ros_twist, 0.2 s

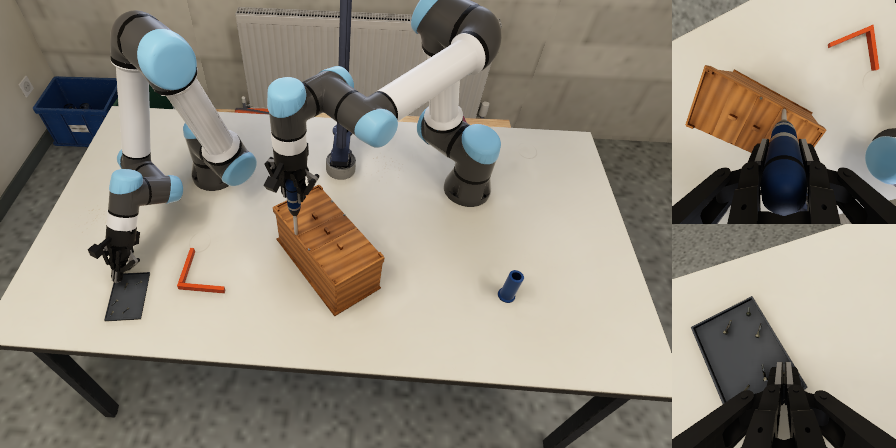R 496 -586 41, 49 -20 -85, -39 -92 0, 2. L 401 -89 318, 1 -1 -100, -38 -93 1, 34. Camera 1195 72 1197, -62 -5 -78, -8 100 0

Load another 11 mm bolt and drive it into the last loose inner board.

right_twist: {linear: {x: 0.001, y: 0.001, z: 0.035}, angular: {x: 0.00, y: 0.00, z: 0.00}}
right_gripper: {position: 0.000}
left_twist: {linear: {x: 0.000, y: 0.000, z: 0.000}, angular: {x: 0.00, y: 0.00, z: 0.00}}
left_gripper: {position: 0.024}
